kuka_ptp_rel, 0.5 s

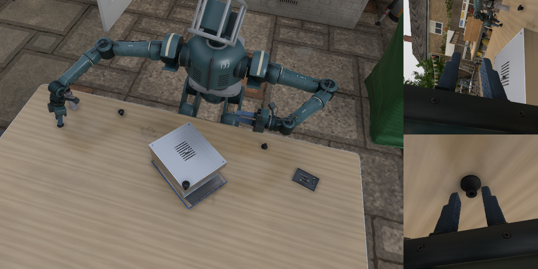R joints 82 83 -98 58 -88 62 -158, 399 -716 40, 18 -19 -97, 71 70 0, 32. L joints 80 87 -83 123 -1 54 -3, 341 170 305, 1 -100 -1, 0 1 -100, 30. Torso joints 306. Base. Camera 1210 154 1332, -58 -9 -81, -23 97 6

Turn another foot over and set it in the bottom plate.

R: PTP_REL {A1 -1.21, A2 -0.56, A3 -0.41, A4 -0.55, A5 0.81, A6 -1.41, A7 -0.04}
